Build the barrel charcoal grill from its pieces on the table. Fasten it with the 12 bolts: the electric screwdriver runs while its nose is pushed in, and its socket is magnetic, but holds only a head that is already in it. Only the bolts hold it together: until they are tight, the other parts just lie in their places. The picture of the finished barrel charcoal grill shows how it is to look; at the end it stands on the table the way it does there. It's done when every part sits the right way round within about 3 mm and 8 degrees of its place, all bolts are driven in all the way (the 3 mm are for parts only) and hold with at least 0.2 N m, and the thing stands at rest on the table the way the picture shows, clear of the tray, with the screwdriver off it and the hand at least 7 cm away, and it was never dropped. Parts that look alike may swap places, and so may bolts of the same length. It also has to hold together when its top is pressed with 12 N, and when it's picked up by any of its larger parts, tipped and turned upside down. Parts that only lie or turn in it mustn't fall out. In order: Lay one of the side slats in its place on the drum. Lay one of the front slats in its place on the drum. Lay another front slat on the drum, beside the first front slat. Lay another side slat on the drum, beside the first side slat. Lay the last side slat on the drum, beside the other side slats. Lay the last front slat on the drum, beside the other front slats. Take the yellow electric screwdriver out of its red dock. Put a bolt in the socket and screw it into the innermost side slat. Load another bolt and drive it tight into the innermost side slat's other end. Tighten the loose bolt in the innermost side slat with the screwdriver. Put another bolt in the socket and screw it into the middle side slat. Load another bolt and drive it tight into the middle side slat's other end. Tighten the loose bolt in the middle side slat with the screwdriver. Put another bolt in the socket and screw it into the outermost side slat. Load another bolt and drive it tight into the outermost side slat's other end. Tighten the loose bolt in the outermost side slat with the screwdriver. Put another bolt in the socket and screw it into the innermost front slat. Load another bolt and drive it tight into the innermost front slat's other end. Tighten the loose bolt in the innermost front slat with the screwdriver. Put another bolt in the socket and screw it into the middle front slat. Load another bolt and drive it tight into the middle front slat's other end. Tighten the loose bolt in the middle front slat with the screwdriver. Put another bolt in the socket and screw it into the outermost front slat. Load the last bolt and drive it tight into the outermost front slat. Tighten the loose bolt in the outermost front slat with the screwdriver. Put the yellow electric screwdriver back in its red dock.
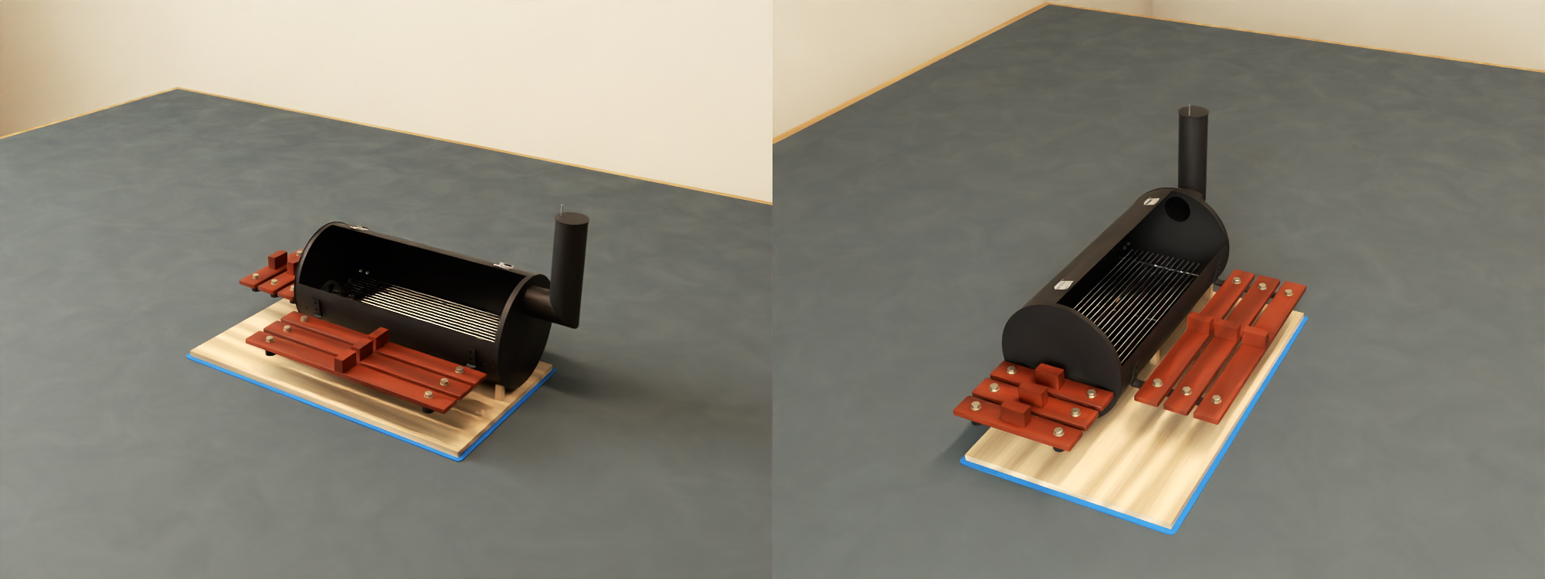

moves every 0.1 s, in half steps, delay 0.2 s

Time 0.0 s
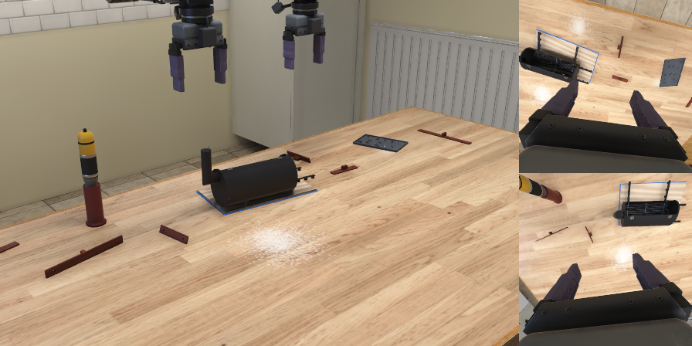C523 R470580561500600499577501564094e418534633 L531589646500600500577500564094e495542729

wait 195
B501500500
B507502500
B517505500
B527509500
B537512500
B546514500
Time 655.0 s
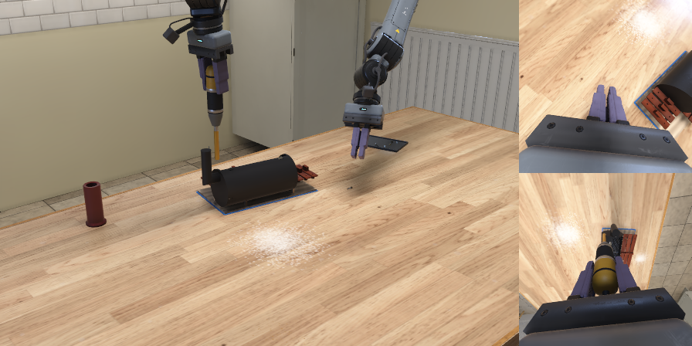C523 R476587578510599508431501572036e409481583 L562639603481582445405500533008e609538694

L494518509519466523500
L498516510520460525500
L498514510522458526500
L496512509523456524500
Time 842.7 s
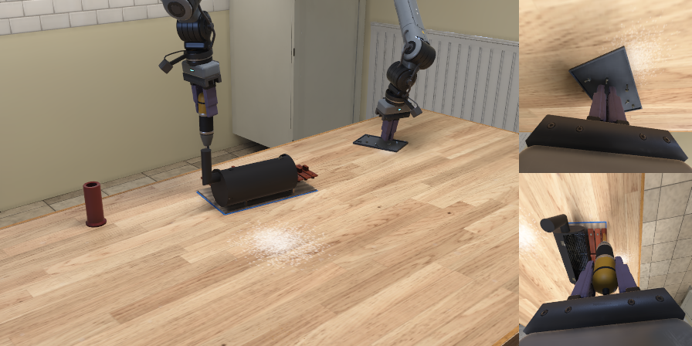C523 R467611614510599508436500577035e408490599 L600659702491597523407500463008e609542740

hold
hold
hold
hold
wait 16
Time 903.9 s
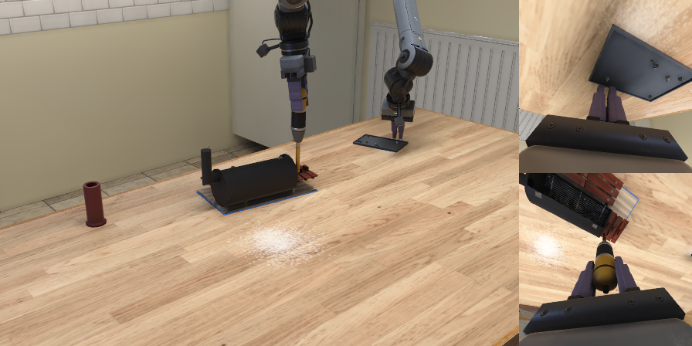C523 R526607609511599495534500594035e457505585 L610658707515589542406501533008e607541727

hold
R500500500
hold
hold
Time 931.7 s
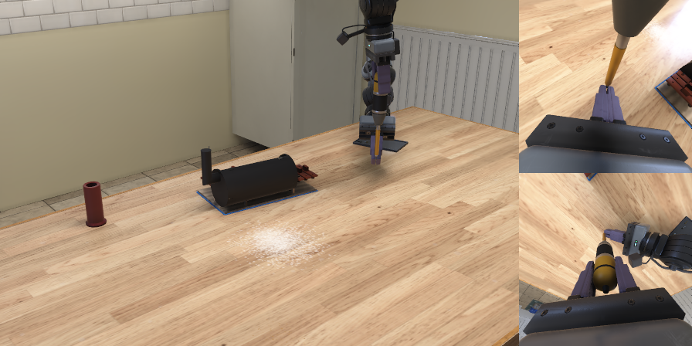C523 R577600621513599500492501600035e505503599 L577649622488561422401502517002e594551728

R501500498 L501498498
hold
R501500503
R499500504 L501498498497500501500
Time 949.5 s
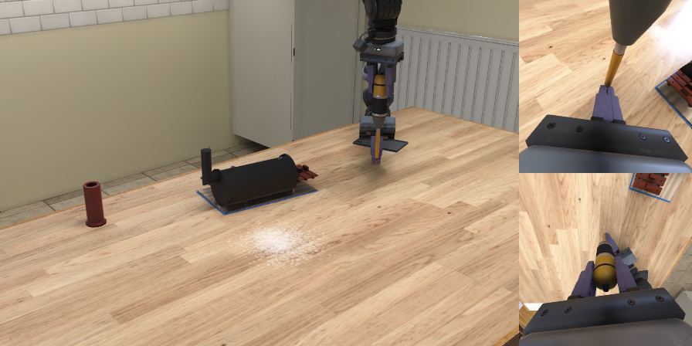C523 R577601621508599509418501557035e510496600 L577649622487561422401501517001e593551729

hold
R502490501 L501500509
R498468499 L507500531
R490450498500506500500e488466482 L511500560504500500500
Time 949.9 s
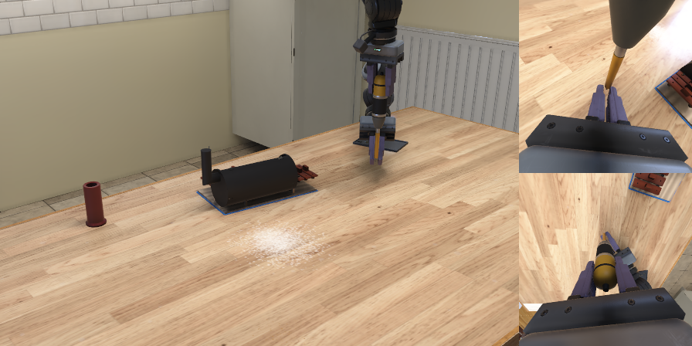C523 R577600621508599509418501557035e510496600 L578649622487561421401501517008e594551729

R464450499499520502500 L512504589513498501500
R434464500499534504500 L513508604525494503500
R420486501499546502500 L507512608538492506500
R419504498499552502500 L508512604549490506500
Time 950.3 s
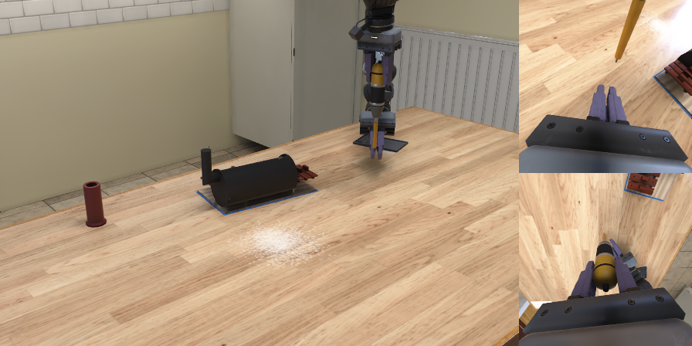C523 R569591621508599507427501568035e502490593 L580649640488568428401499515008e601548743

R421510499501554503500 L510508601554486506500
R423508500499554502500e434514476 L509504598554486504500
R424504502500554500500 L508502600554486504500
R425500500500554500500 L507498602555484502500
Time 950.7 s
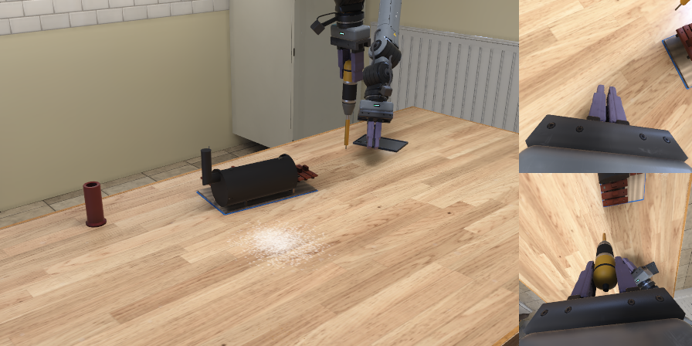C523 R553592621509599504456501590035e487494587 L581651660490588453401491505008e609542751

R425498500500554500500 L508494604556484500500
R423498500501554498500e431502490 L510494607555484498500
R420494501501556498500 L510494611553484495500
R420500501501552498500 L509502609550486494500
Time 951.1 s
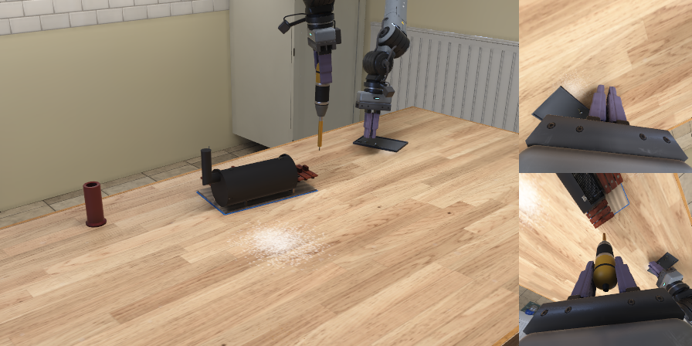C523 R535593621511599499501501600035e471496583 L583650687492600495401492487008e611540751

R428520502501540498500 L508524594541490495500
R444536501500528500500 L507540569527492498500
R470538501502516501500 L503540536513496499500
R492530499 L502532512
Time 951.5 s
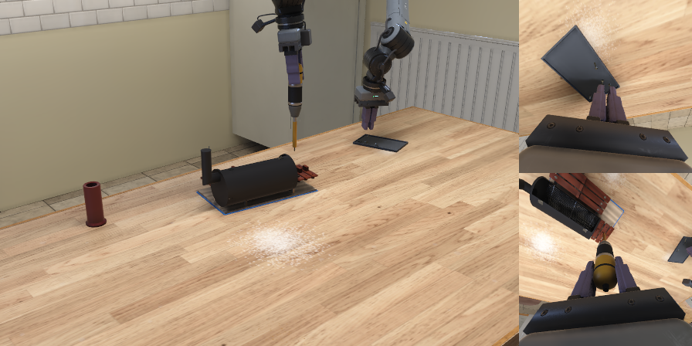C523 R520596622512599495531501595035e457499583 L584653705495598521402499478008e608543748

R500516496 L501520498
R501506498 L501512498
R500502500
hold
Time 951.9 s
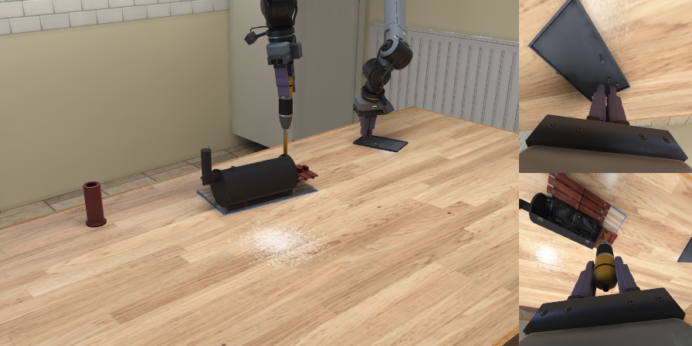C523 R518602622511599496535500594035e455501584 L585659708495597525403501477008e606544746

R500498500
hold
hold
hold
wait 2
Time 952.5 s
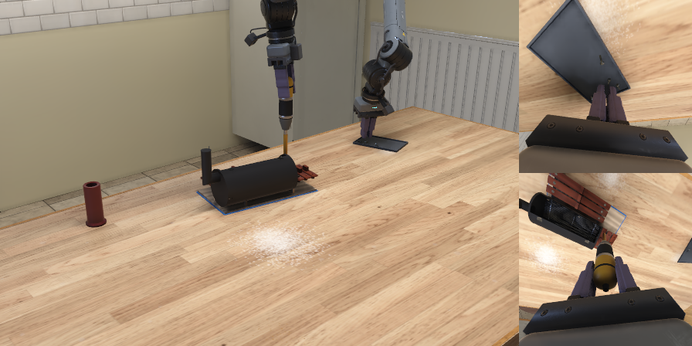C523 R518602622511599496535500594035e455502584 L585659708495597525403501477008e606544746

hold
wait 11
R499502497
R501510492498500499500
R501514492
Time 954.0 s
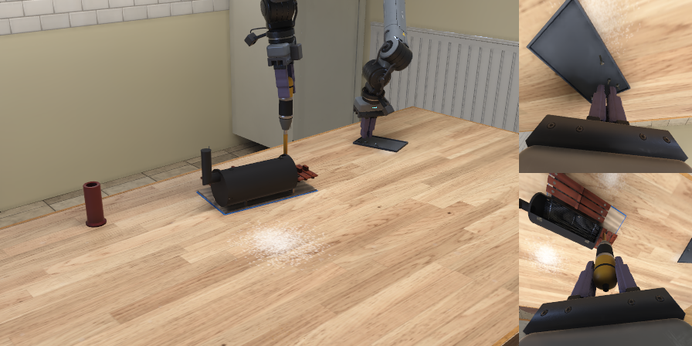C523 R518602622511599496535500594035e455502584 L585659708495597525403501477008e606544746

R501512498e504502501 L500500500
R500510500
R501508498
hold
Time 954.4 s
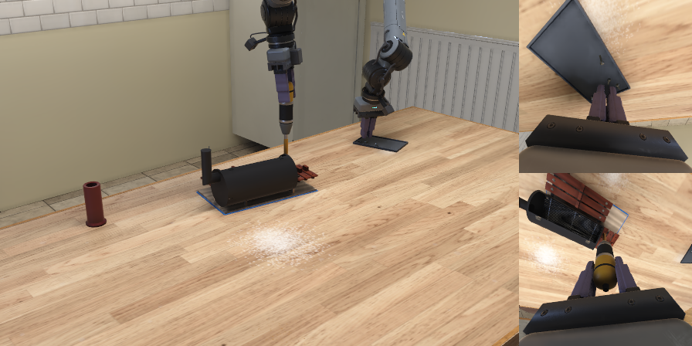C523 R518605621512599495535501594035e456503585 L585659708495597525403501477008e606544746

R500500500
R500500500
hold
hold
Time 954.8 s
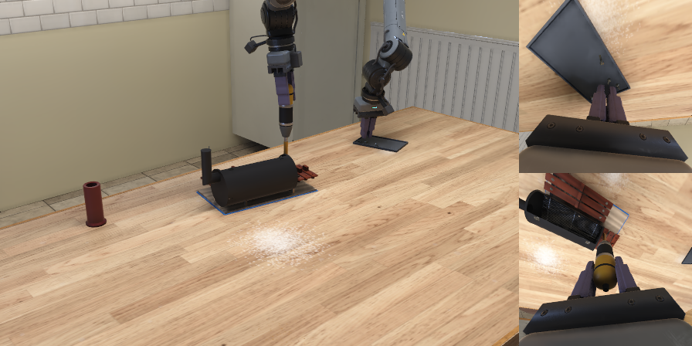C523 R518606620512599495535501594035e456503585 L585659708495597525403501477008e606544746

hold
hold
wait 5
R500496500
R500494500
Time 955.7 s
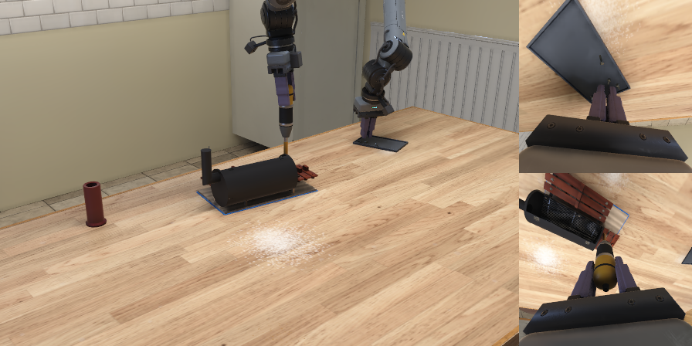C523 R518606620512599495535501594035e456503585 L585659708495597525403501477008e606544746

R500494500
R499494502
R499496504
R499498504
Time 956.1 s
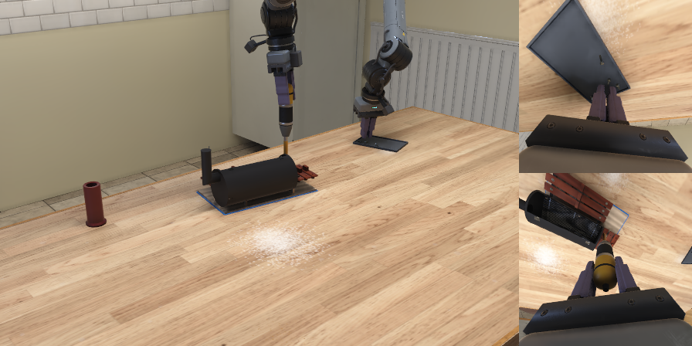C523 R518606621512599495535501594035e455503585 L585659708495597525403501477008e606544746

hold
R498500499
R498502499
R500502500
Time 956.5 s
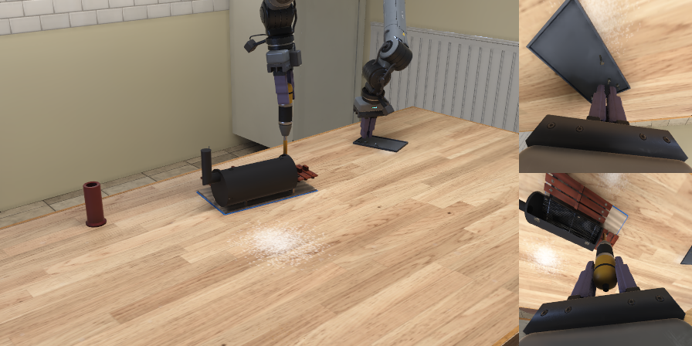C523 R518606621512599495535501594035e455503585 L585659708495597525403501477008e606544746

R500502500
R500502500
hold
hold
R500502500
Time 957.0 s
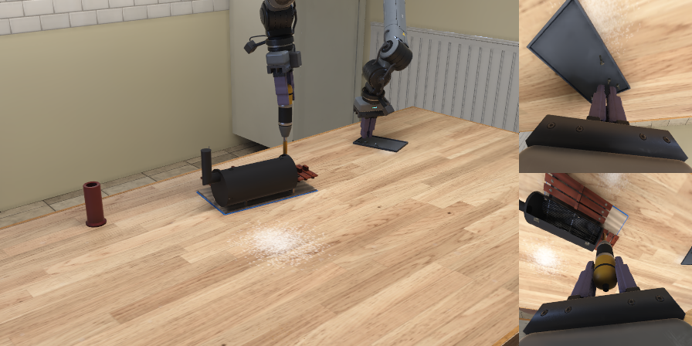C523 R518606621512599495535501594035e455504585 L585659708495597525403501477008e606544746

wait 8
R500498500
R500494500
R500494500
hold
hold
hold
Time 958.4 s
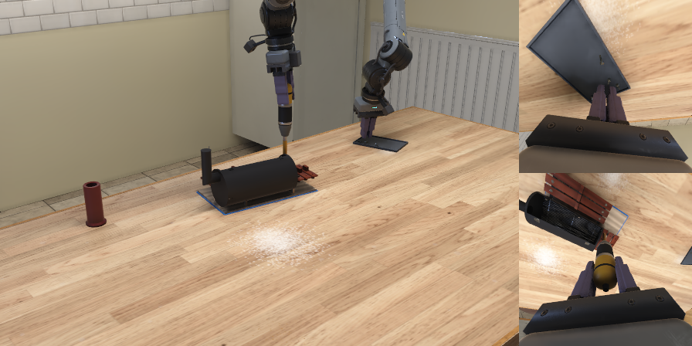C523 R518606621512599495535501594035e455503585 L585659708495597525403501477008e606544746

R500500500
R500502500
R500504500
hold
R500502500
hold
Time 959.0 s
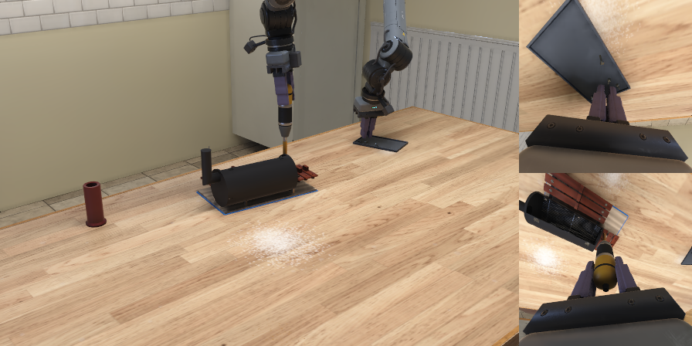C523 R518606621512599495535501594035e455504585 L585659708495597525403501477008e606544746

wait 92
R500500500
R500494500
R500494500
R501494503
hold
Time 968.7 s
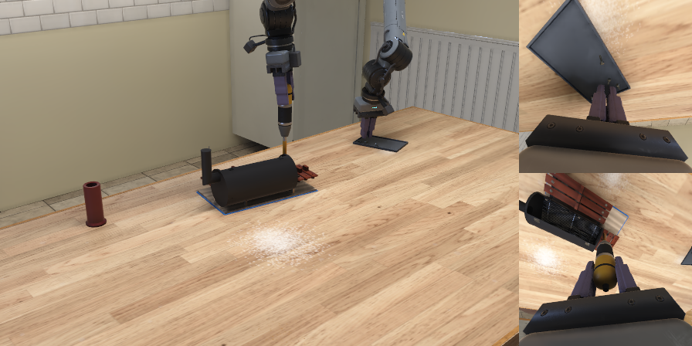C523 R518606621512599495535501594035e455504585 L585659708495597525403501477008e606544746

hold
R500500500
R500502500
R500504500
hold
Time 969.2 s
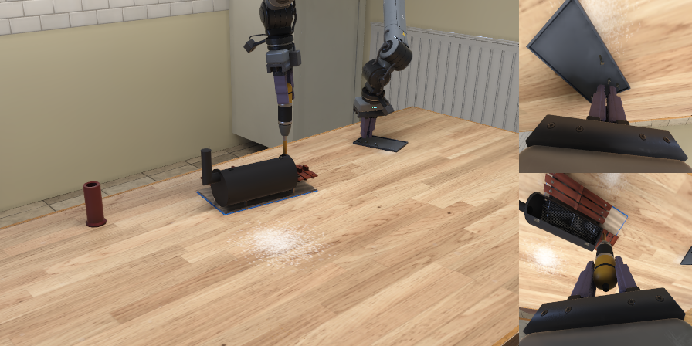C523 R518606622512599495535501594035e455504585 L585659708495597525403501477008e606544746

R501500498
hold
R500498500
hold
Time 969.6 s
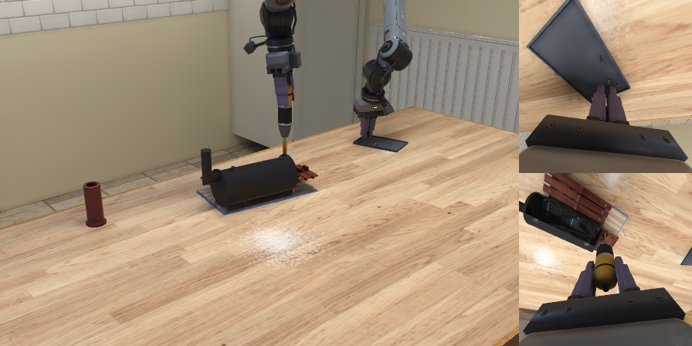C523 R518607622512599495535501594035e455504585 L585659708495597525403501477008e606544746

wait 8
R502500501
hold
R502500501
R500502500
R500502500
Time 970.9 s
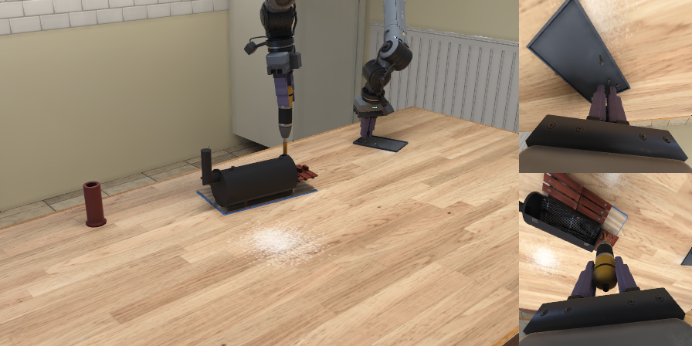C523 R518607622512599495535501594035e456504585 L585659708495597525403501477008e606544746

hold
R501500498
hold
hold
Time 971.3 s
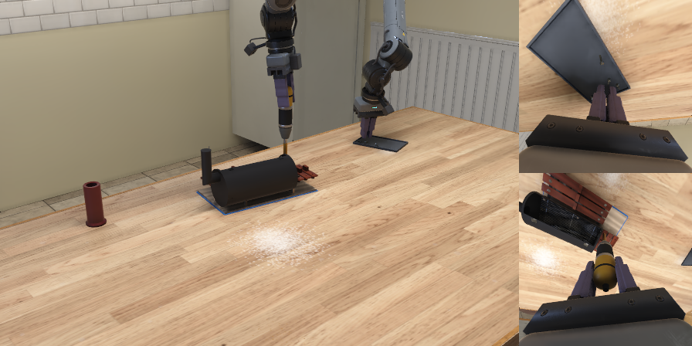C523 R518608622512599495535501594035e456505585 L585659708495597525403501477008e606544746

hold
hold
hold
hold
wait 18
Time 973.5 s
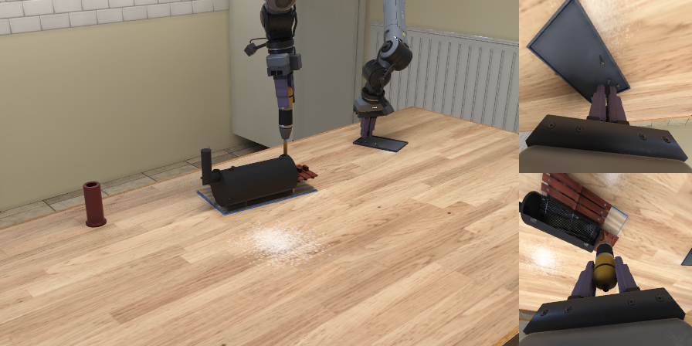C523 R518608622512599495535500594035e456505585 L585659708495597525403501477008e606544746

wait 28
R501500498
R503500499
R504498501
R501498503
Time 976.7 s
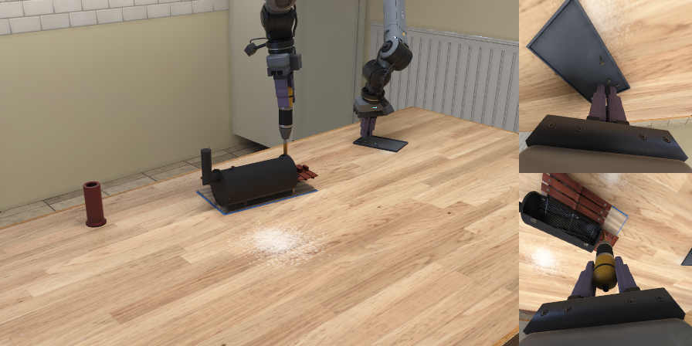C523 R518608622511599495535500594035e456505585 L585659708495597525403501477008e606544746

R499498502
R497500501
R496498500
R496498499
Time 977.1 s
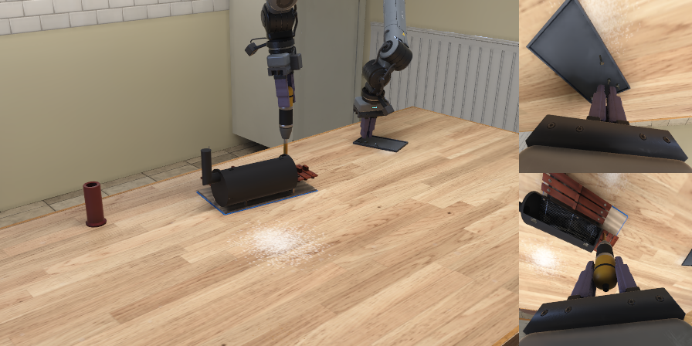C523 R518608622512599495535501594035e456505585 L585659708495597525403501477008e606544746

R499500497
hold
R503498499e510496497
hold
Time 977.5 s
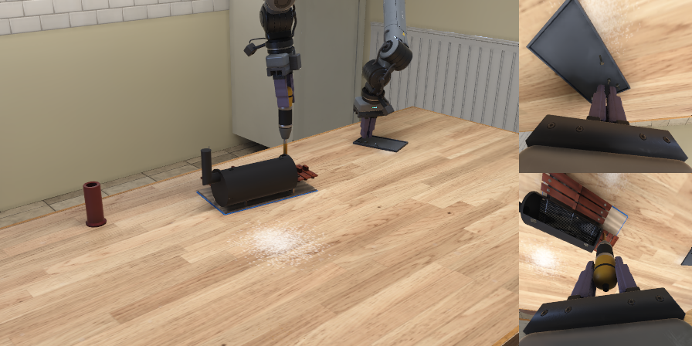C523 R518608622512599495535500594035e455505585 L585659708495597525403501477008e606544746

hold
hold
hold
hold
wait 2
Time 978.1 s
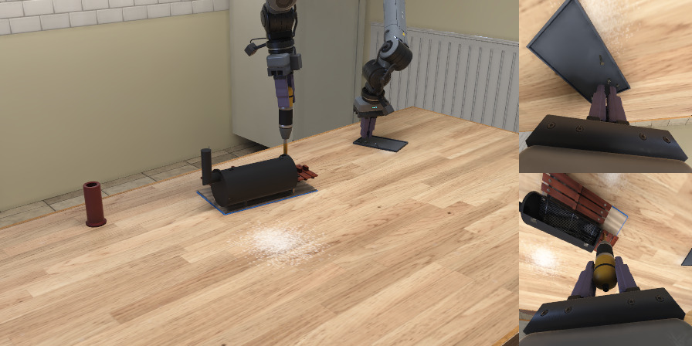C523 R518608622512599495535501594035e456504585 L585659708495597525403501477008e606544747

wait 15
L500498500
R500500500 L498480499500496500500
L496462500500490500500
R500502500 L491466501501476503500
R500504500 L484478502505462504500
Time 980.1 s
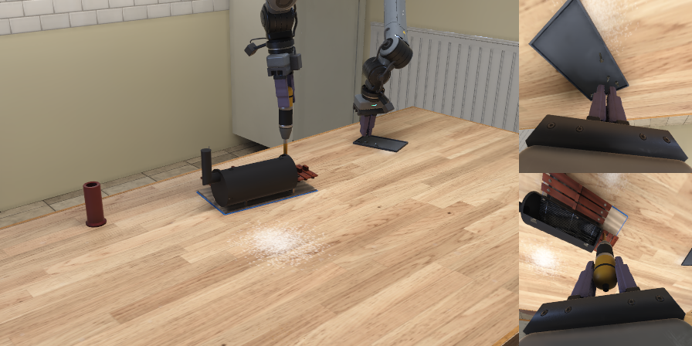C523 R518608622512599495535501594035e456504585 L584655708494597524403501474008e608543748

R500506500 L480492501507456505500
R500506500 L481502499507454505500
R500506500 L482514502509454506500
L484522502509458506500
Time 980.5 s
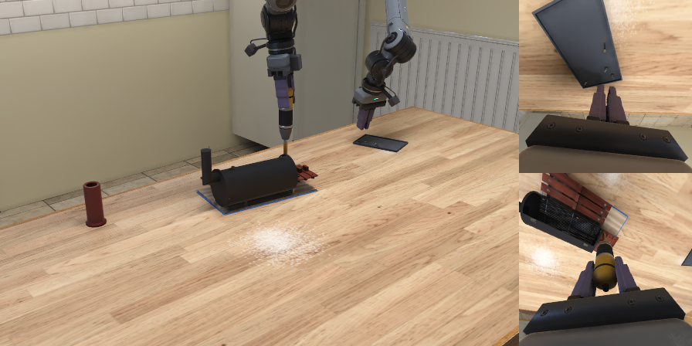C523 R518609622511599495535501594035e457505585 L580652708483596524417499445008e607544751

L487528499507472503500
L489530500504484501500
L492520499
R500506500
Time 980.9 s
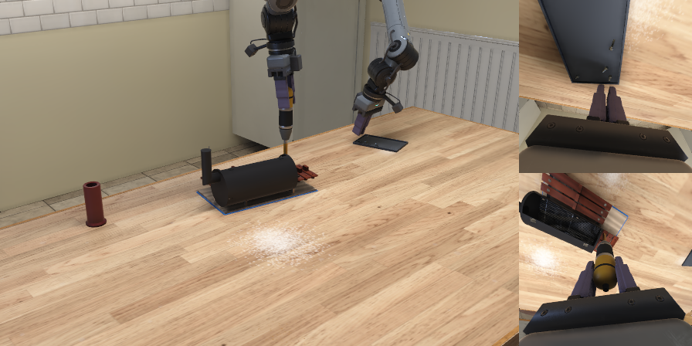C523 R518609622511599495535501594035e457505585 L577658708474594524432500427008e603547749

hold
hold
hold
hold
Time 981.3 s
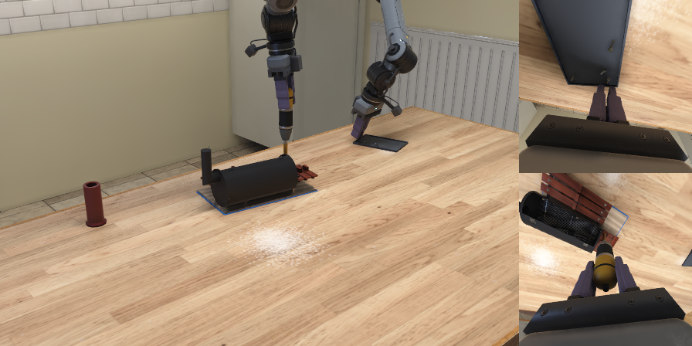C523 R518609622511599495535501594035e457505585 L577659708474594524432500427008e602547749

hold
hold
R498506499
hold
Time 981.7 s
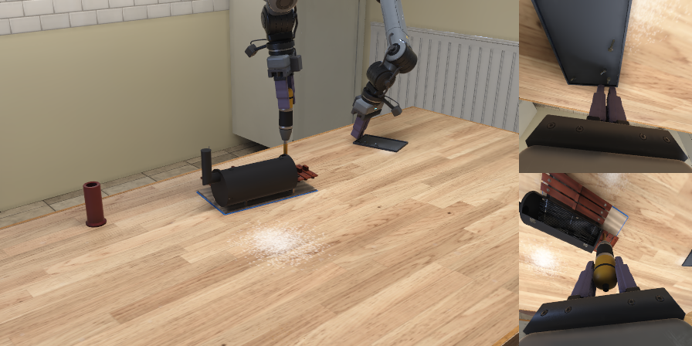C523 R518609622511599495535501594035e457505585 L577659708474594524432500427008e602547749

hold
hold
R500506500
hold
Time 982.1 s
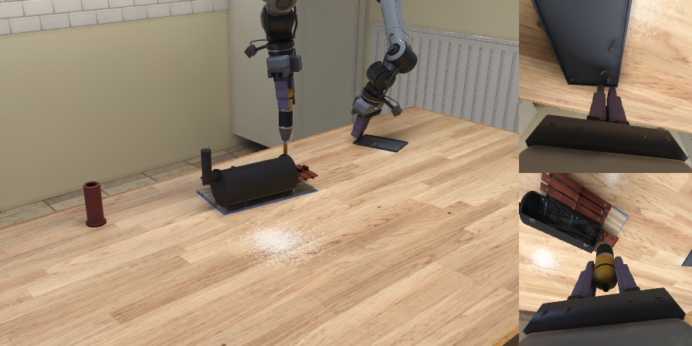C523 R518609622512599495535500594035e456505585 L577659708474594524432500427008e602547749

hold
hold
hold
hold
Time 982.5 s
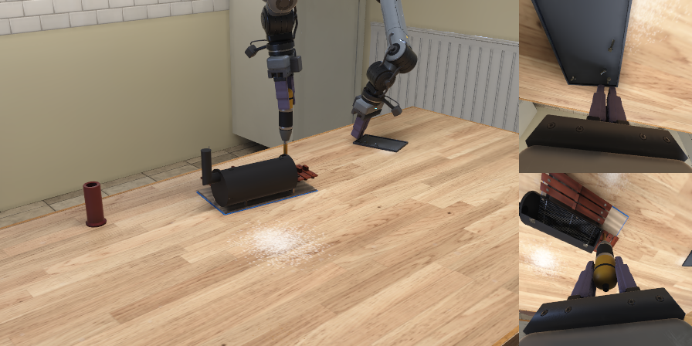C523 R518609622511599495535501594035e457505585 L577659708474594524432500427008e602547749

hold
hold
hold
hold
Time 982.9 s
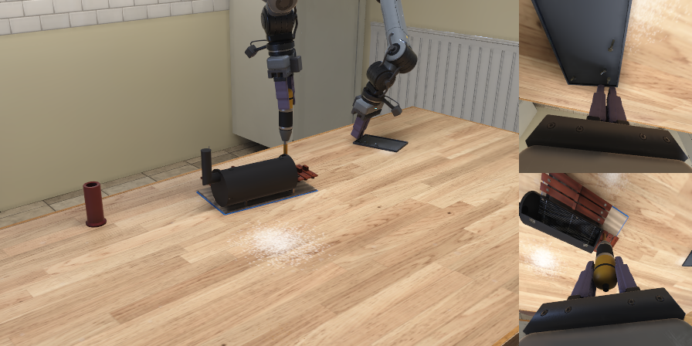C523 R518609622511599495535501594035e457505585 L577659708474594524432500427008e602547749

R500506500
hold
hold
hold
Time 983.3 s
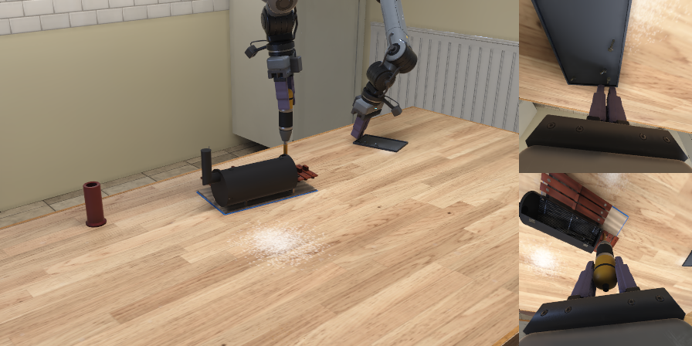C523 R518610622511599495535501594035e457505585 L577659708474594524432500427008e602547749

hold
hold
hold
R498506499
